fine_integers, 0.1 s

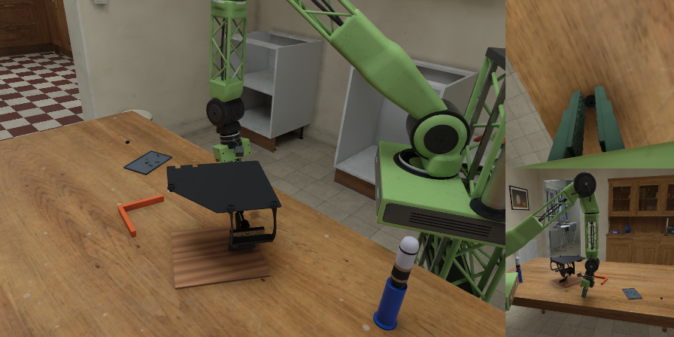R 600 38 10, -23 11 -97, 62 78 -6, 15. Base. Camera 311 1041 643, 21 -85 -48, -96 -26 5
60003,3795,1049,-9671,-27172,-399,1523,0,0,0

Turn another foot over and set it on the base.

60050,3691,1391,-9083,-25697,-1068,969,0,-2,0
